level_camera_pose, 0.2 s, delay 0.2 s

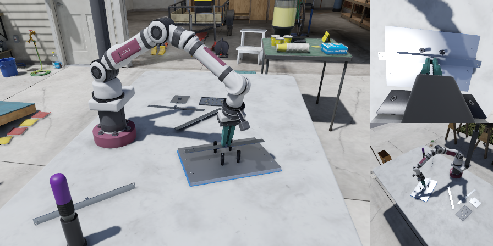R 128 525 856, -7 96 27, 97 1 22, 7. Camera 1355, -1 46 89, 100 3 0
R532631464493596527597501522007

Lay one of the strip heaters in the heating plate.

R532637465493596527598501522000
